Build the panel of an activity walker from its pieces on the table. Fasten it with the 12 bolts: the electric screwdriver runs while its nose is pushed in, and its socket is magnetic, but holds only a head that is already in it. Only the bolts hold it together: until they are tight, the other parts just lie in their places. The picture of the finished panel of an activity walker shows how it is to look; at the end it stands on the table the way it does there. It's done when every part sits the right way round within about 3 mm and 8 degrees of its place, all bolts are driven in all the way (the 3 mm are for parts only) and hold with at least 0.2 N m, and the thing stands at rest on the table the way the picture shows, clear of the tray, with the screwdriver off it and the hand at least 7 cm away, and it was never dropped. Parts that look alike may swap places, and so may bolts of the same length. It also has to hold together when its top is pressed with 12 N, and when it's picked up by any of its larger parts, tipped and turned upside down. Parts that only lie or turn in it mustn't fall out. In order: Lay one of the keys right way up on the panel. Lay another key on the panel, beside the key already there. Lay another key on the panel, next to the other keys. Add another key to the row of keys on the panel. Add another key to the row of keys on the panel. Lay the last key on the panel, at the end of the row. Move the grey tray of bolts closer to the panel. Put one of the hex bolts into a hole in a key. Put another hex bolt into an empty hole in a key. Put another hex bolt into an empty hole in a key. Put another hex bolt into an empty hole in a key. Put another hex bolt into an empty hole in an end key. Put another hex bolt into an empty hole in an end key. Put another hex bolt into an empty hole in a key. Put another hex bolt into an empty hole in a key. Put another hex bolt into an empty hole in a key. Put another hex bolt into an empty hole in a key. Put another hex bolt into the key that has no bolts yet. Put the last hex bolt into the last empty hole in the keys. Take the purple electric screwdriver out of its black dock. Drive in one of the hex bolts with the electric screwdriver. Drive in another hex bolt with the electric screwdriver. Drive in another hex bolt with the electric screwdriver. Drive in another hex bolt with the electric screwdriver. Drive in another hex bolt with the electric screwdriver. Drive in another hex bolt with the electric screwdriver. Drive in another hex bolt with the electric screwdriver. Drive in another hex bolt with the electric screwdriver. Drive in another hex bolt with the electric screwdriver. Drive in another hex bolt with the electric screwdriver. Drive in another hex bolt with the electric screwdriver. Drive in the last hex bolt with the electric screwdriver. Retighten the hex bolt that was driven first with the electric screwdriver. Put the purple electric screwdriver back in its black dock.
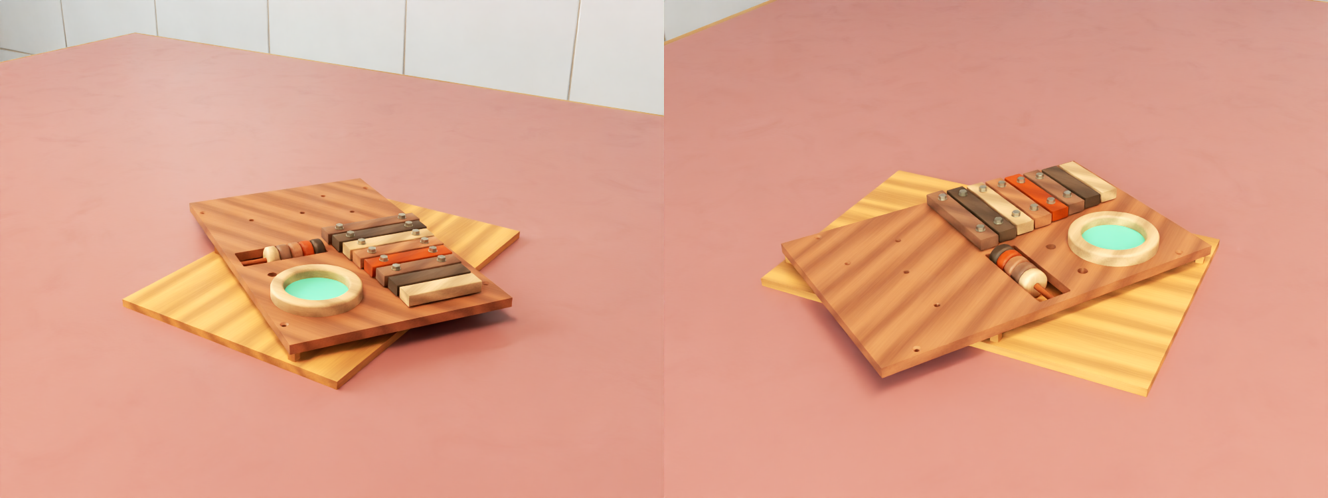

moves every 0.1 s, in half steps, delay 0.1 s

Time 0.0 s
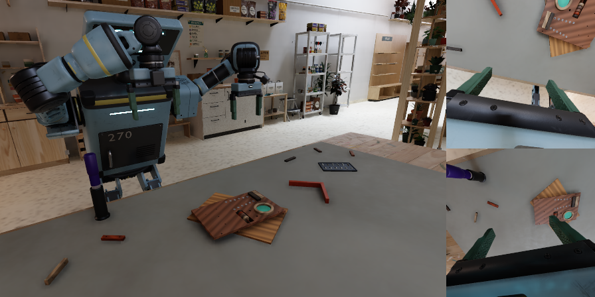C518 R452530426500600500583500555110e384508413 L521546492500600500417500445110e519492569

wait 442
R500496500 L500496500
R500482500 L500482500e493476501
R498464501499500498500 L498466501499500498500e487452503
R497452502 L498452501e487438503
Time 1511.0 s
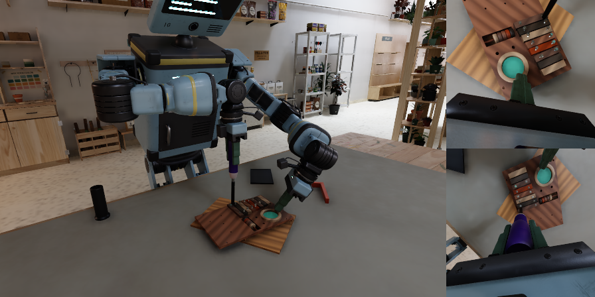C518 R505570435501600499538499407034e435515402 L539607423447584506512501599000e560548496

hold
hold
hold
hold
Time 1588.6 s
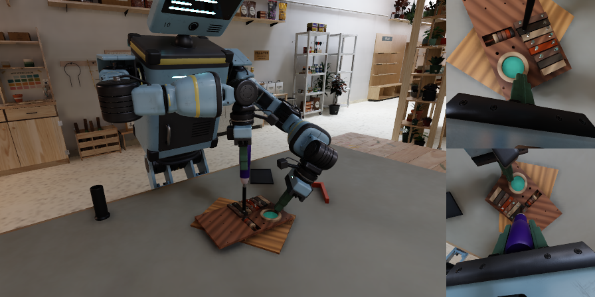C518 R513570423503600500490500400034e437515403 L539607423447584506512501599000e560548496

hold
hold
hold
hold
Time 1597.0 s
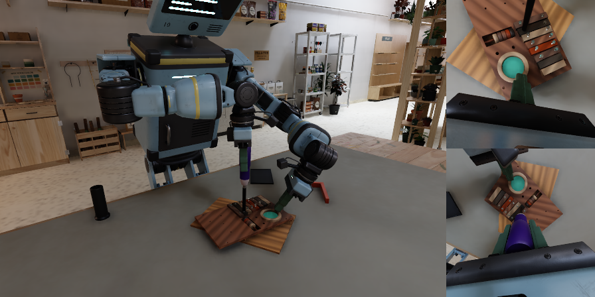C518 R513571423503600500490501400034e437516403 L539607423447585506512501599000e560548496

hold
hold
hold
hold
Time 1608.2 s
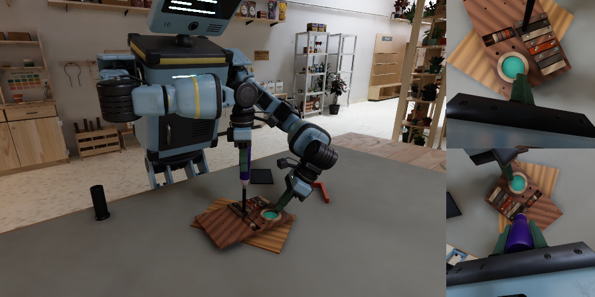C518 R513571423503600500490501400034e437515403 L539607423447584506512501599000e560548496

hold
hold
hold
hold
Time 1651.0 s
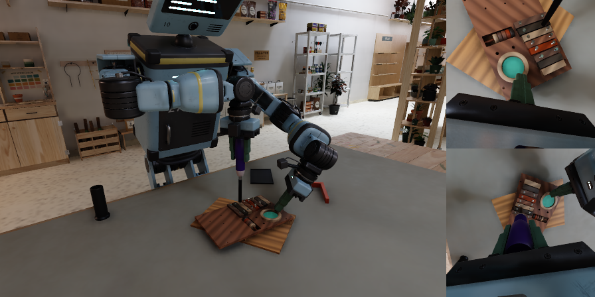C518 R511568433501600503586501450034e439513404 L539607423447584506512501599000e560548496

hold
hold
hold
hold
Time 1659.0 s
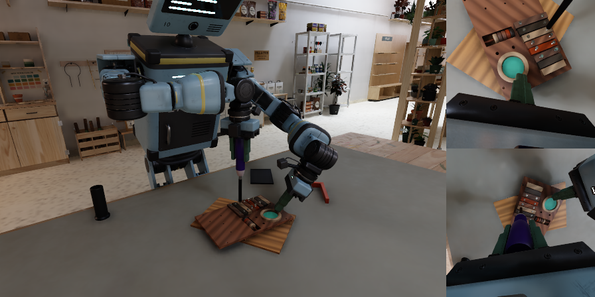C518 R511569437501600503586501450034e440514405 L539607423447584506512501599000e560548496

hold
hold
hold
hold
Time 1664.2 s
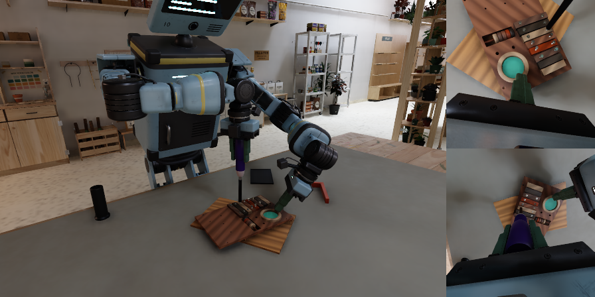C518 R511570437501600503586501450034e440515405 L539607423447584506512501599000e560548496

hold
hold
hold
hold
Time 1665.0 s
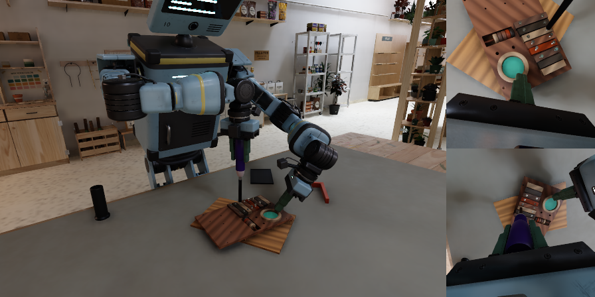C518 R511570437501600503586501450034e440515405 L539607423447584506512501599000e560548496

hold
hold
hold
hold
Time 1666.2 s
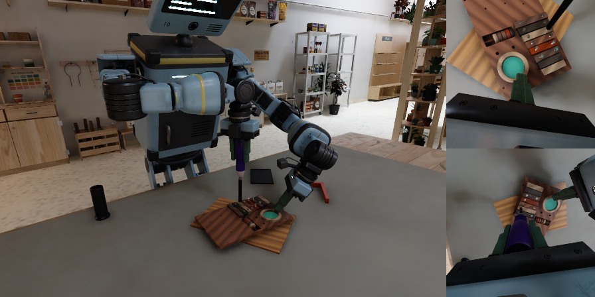C518 R511570437501600502586501450034e440515405 L539607423447584506512501599000e560548496

R500508497
hold
hold
R502508499
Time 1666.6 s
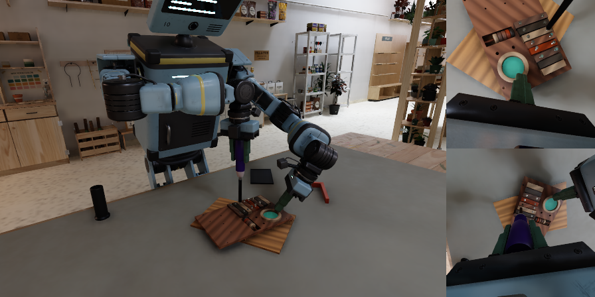C518 R511570437501600503586501450034e440515405 L539607423447584506512501599000e560548496

hold
hold
hold
hold
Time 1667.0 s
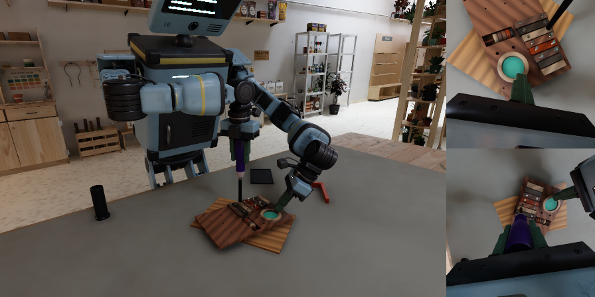C518 R511570437500600503586501450034e440515405 L539607423447584506512501599000e560548496

R502508499
hold
hold
hold
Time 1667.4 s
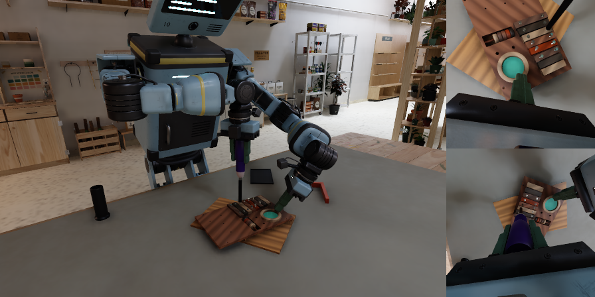C518 R511570437500600503586501450034e440515405 L539607423447585506512501599000e560548496

hold
R502508499
hold
hold
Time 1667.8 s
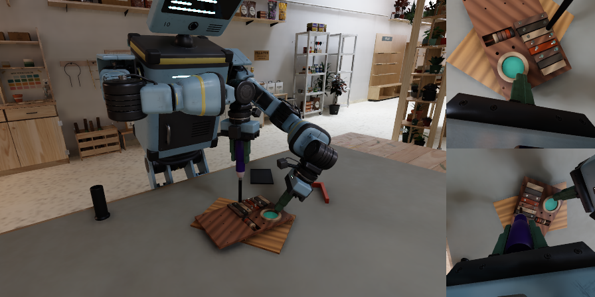C518 R511571437500600503586501450034e440515405 L539607423447585506512501599000e560548496

R500508497
hold
R500508500
hold
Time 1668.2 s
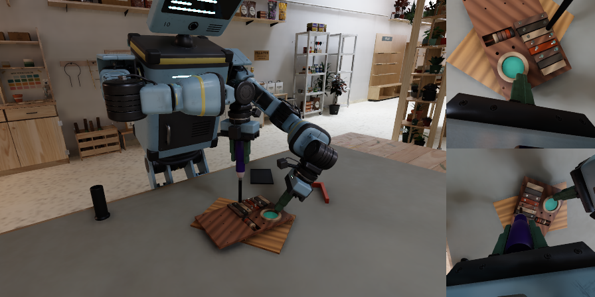C518 R511571437500600503586501450034e440515405 L539607423447585506512501599000e560548496

R502508499
hold
hold
hold
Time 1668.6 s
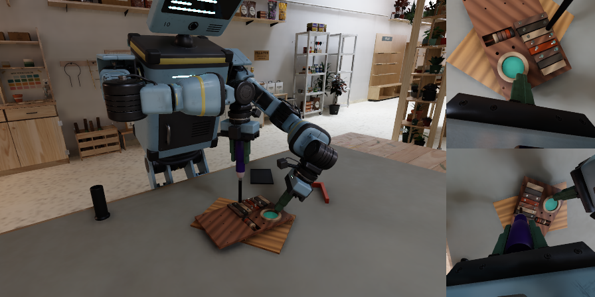C518 R511571437500600503586501450034e440515405 L539607423447585506512501599000e560548496

hold
hold
R500508500
hold
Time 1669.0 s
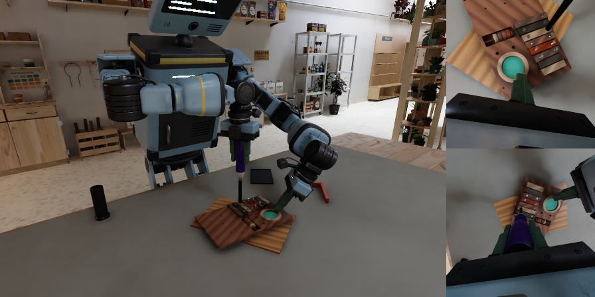C518 R511571437500600503586501450034e440515405 L539607423447585506512501599000e560548496

hold
R500508497
hold
hold
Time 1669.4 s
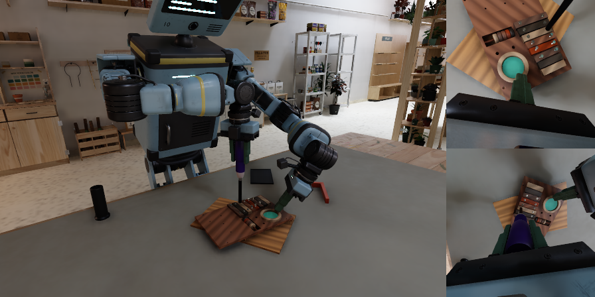C518 R511571437501600503586501450034e440515405 L539607423447585506512501599000e560548496

R502508499
hold
hold
hold
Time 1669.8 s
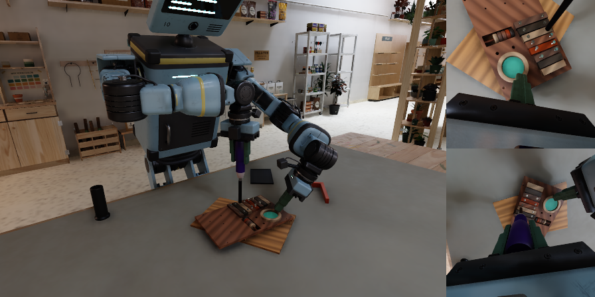C518 R511571437500600503586501450034e440515405 L539607423447585506512501599000e560548496

R500508500
hold
R502510499
hold
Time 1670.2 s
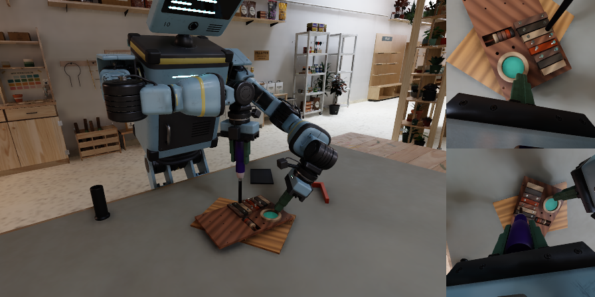C518 R511571437501600502586501450034e440515405 L539607423447585506512501599000e560548496

hold
hold
hold
hold
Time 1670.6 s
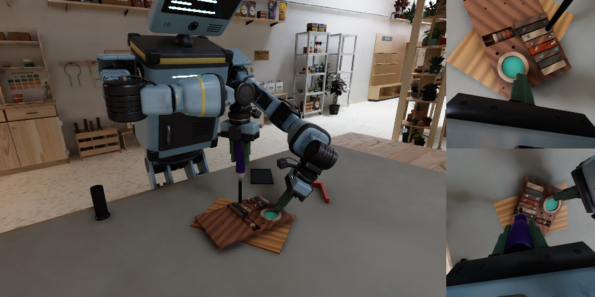C518 R511571437500600503586501450034e440515405 L539607423447585506512501599000e560548496

hold
hold
hold
hold
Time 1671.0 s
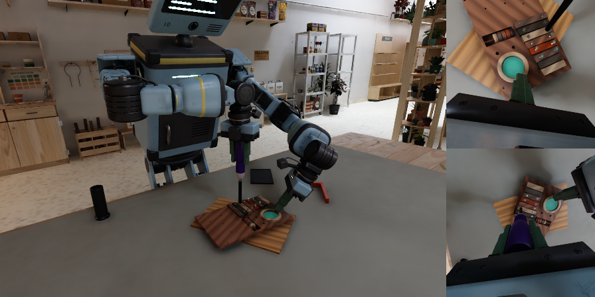C518 R511571437500600503586501450034e440516405 L539607423447585506512501599000e560548496

R502510499
hold
hold
hold
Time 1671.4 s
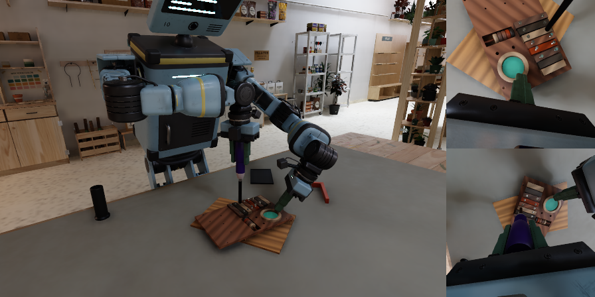C518 R511572437500600503586501450034e440516405 L539607423447585506512501599000e560548496

hold
hold
hold
R502504499
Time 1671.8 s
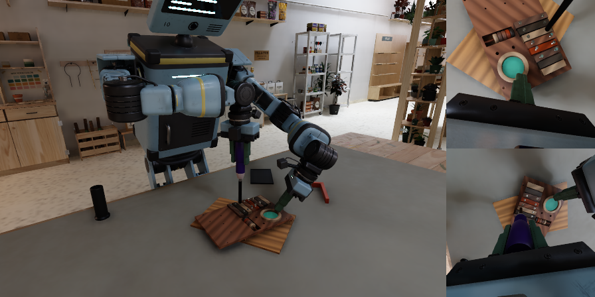C518 R511572437500600503586501450034e440516405 L539607423447585506512501599000e560548496

R500498500
hold
R500500497
hold
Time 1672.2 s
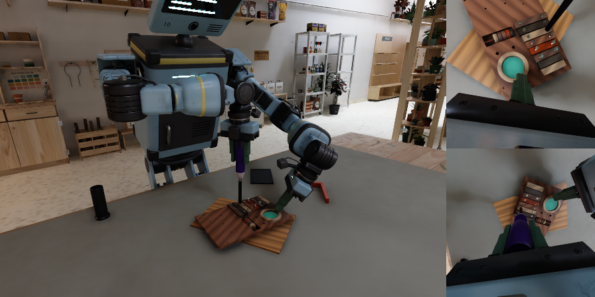C518 R511571437501600502586501450034e440515405 L539607423447584506512501599000e560548496

R502500499
hold
hold
hold
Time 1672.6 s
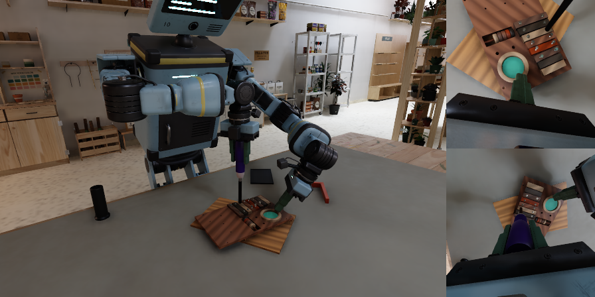C518 R511571437501600503586501450034e440515405 L539607423447584506512501599000e560548496

hold
hold
hold
hold
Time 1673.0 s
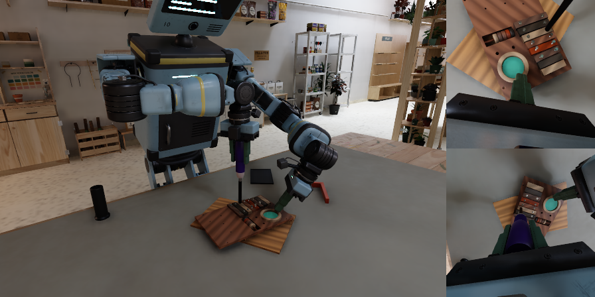C518 R511571437501600503586501450034e440515405 L539607423447584506512501599000e560548496

hold
hold
hold
hold
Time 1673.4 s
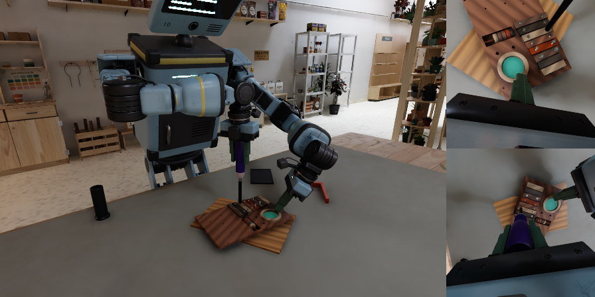C518 R511571437501600503586501450034e440515405 L539607423447584506512501599000e560548496

hold
hold
hold
hold
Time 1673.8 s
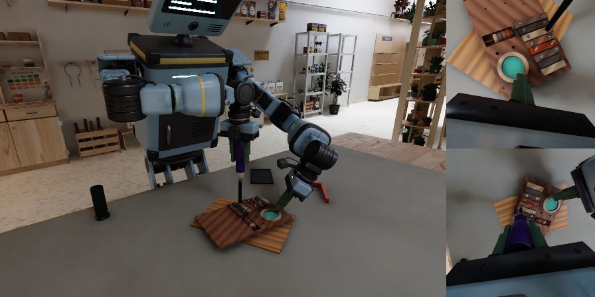C518 R511571437501600503586501450034e440515405 L539607423447584506512501599000e560548496

hold
hold
hold
hold
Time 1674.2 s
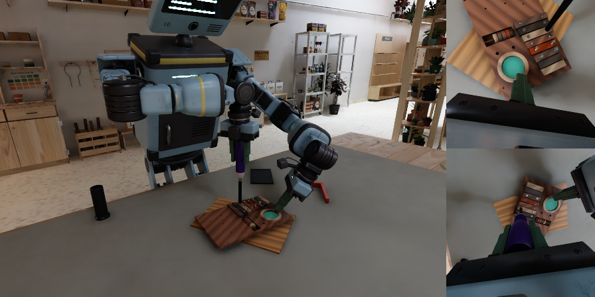C518 R511571437500600502586501450034e440515405 L539607423447584506512501599000e560548496

hold
hold
hold
hold
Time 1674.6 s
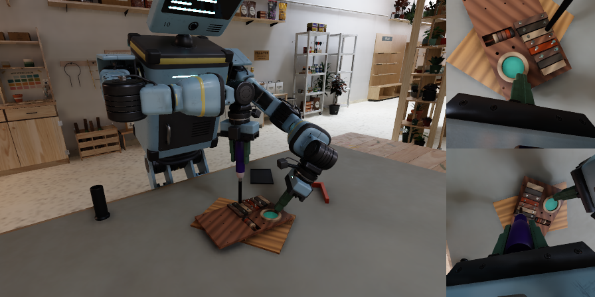C518 R511571437500600502586501450034e440515405 L539607423447584506512501599000e560548496

hold
hold
hold
hold
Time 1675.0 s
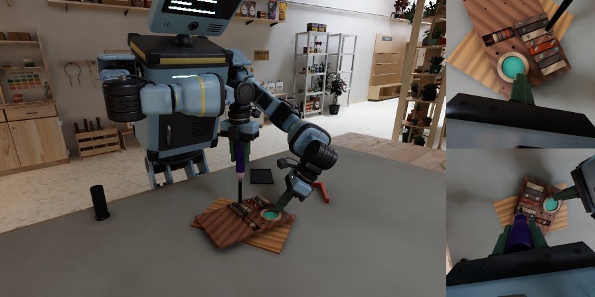C518 R511571437500600502586501450034e440515405 L539607423447584506512501599000e560548496

hold
hold
hold
hold
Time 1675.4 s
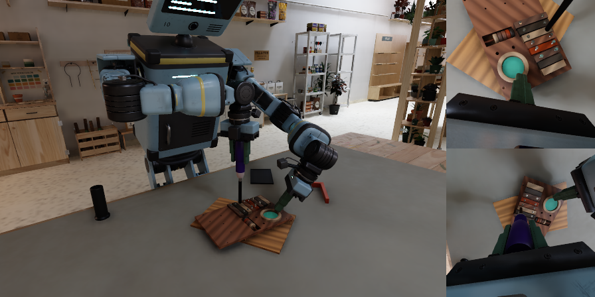C518 R511571437500600502586501450034e440515405 L539607423447584506512501599000e560548496

hold
hold
hold
hold
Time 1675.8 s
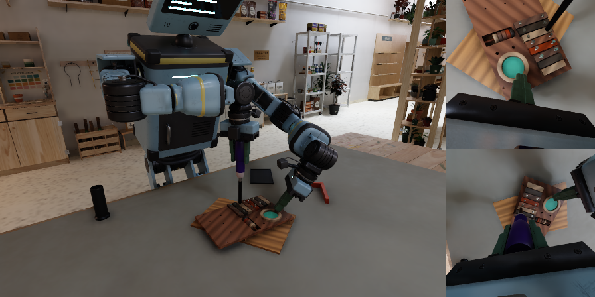C518 R511571437501600502586501450034e440515405 L539607423447584506512501599000e560548496

hold
hold
hold
hold
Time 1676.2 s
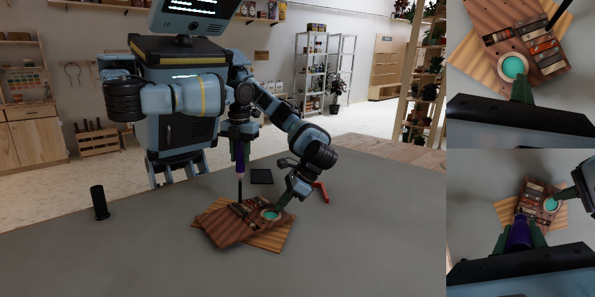C518 R511571437501600503586501450034e440515405 L539607423447584506512501599000e560548496

hold
hold
hold
hold
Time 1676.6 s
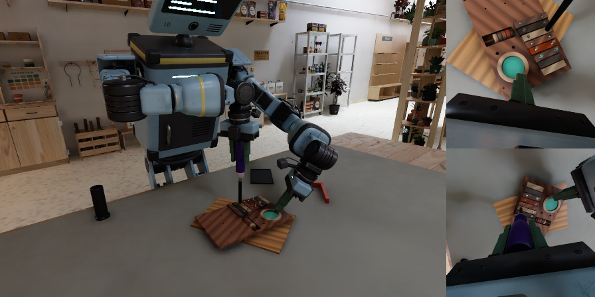C518 R511571437501600503586501450034e440515405 L539607423447584506512501599000e560548496

hold
hold
hold
hold
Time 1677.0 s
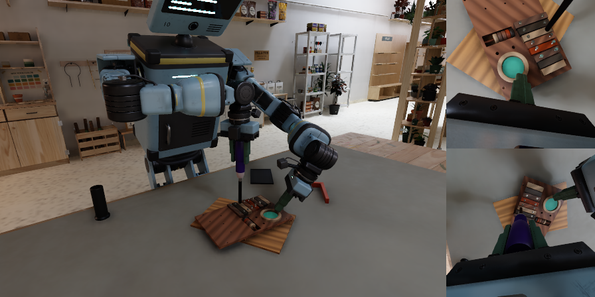C518 R511571437501600503586501450034e440515405 L539607423447584506512501599000e560548496

hold
hold
hold
hold
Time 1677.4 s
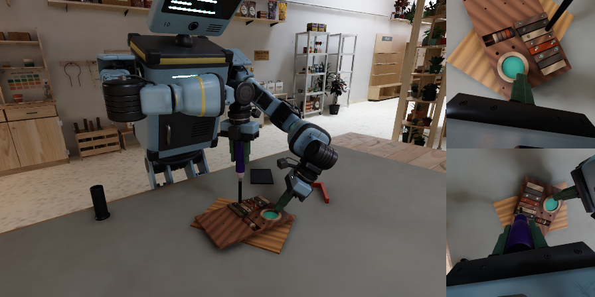C518 R511571437501600503586501450034e440515405 L539607423447584506512501599000e560548496

hold
hold
hold
hold
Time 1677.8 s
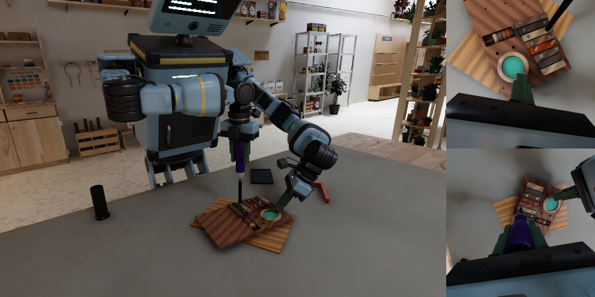C518 R511571437501600503586501450034e440515405 L539607423447584506512501599000e560548496

hold
hold
hold
hold
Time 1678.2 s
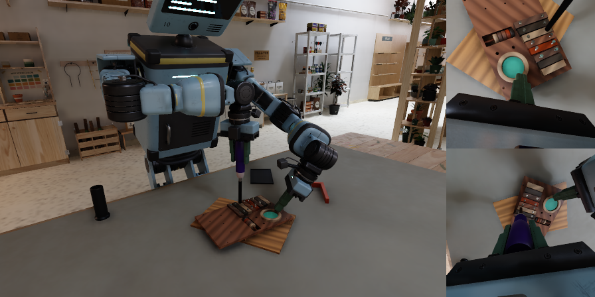C518 R511571437501600502586501450034e440515405 L539607423447584506512501599000e560548496

hold
hold
hold
hold
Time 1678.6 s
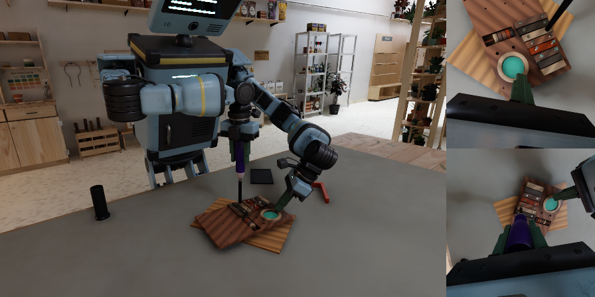C518 R511571437501600502586501450034e440515405 L539607423447584506512501599000e560548496

hold
hold
hold
hold
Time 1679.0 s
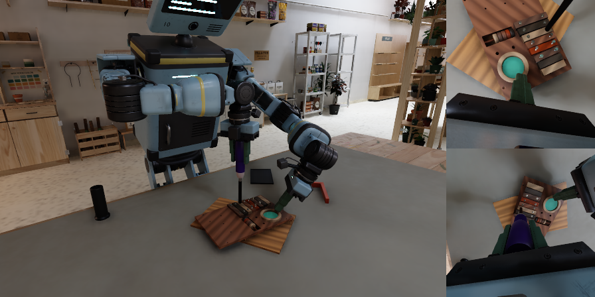C518 R511571437501600502586501450034e440515405 L539607423447584506512501599000e560548496

hold
hold
hold
hold
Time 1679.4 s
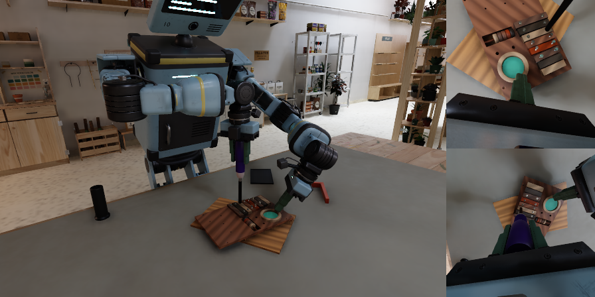C518 R511571437501600502586501450034e440515405 L539607423447584506512501599000e560548496

hold
hold
hold
hold
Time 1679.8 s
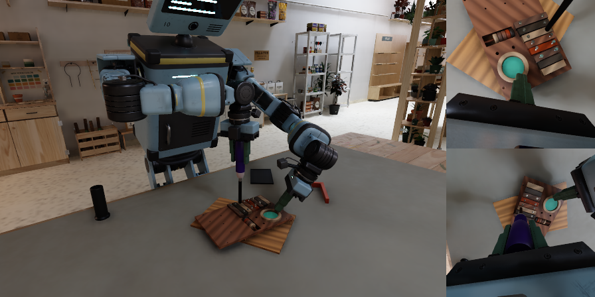C518 R511571437501600502586501450034e440515405 L539607423447584506512501599000e560548496

hold
hold
hold
hold
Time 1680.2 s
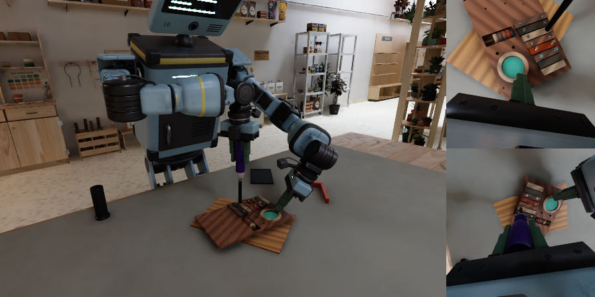C518 R511571437501600502586501450034e440515405 L539607423447584506512501599000e560548496

hold
hold
hold
hold
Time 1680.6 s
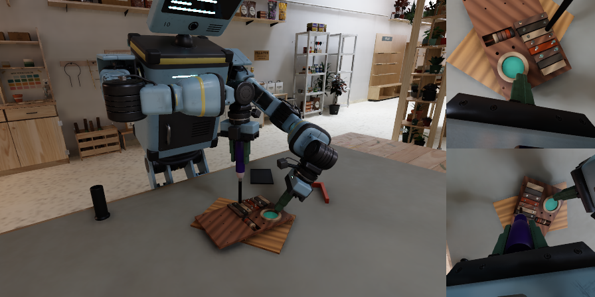C518 R511571437501600502586501450034e440515405 L539607423447584506512501599000e560548496

hold
hold
hold
hold
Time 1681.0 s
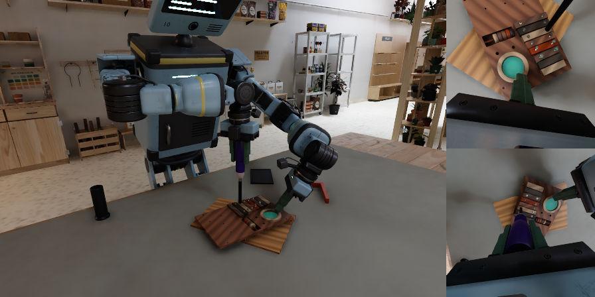C518 R511571437501600502586501450034e440515405 L539607423447584506512501599000e560548496

hold
hold
hold
hold
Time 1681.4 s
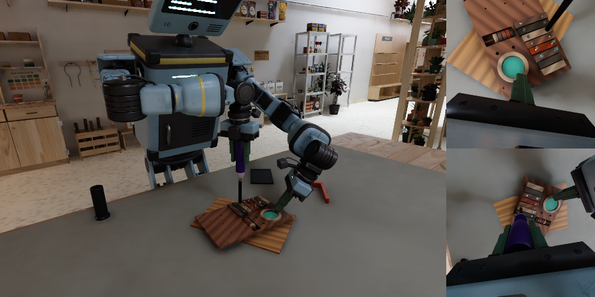C518 R511571437501600502586501450034e440515405 L539607423447584506512501599000e560548496

hold
hold
hold
hold
